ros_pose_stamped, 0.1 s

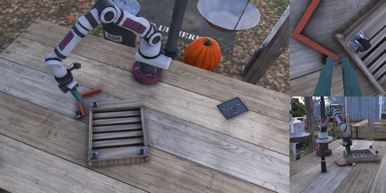R 363 -220 101, 1 30 -96, 29 91 29, 15. Camera 806 200 986, -54 -13 -83, -33 94 7
pose: {position: {x: 0.3625, y: -0.2202, z: 0.1014}, orientation: {x: -0.148, y: -0.978, z: -0.149, w: 0.015}}
gripper: {position: 0.0153}

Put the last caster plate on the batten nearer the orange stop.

pose: {position: {x: 0.3701, y: -0.2246, z: 0.0949}, orientation: {x: -0.014, y: -0.993, z: -0.114, w: -0.006}}
